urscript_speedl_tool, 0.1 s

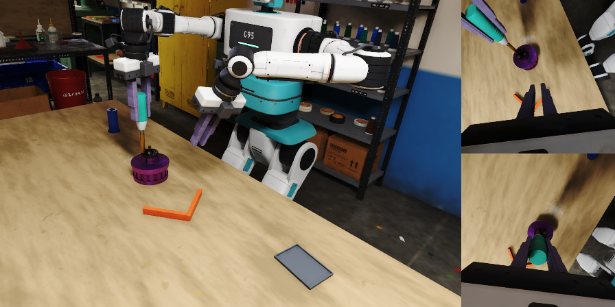R -242 365 933, 0 100 0, 53 0 85, 35. L -64 397 846, -38 90 23, 80 19 57, 15. Base. Camera 1337, 3 46 89, 100 -6 0

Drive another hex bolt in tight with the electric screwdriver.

speedl(in_tool([-0.008, 0.000, -0.042, 0.00, 0.00, 0.00]), a=5) # right
rq_move(205) # right
speedl(in_tool([0.000, 0.000, 0.000, 0.00, 0.00, 0.00]), a=5) # left
rq_move(224) # left
set_base([0.000, 0.000, 0.00])
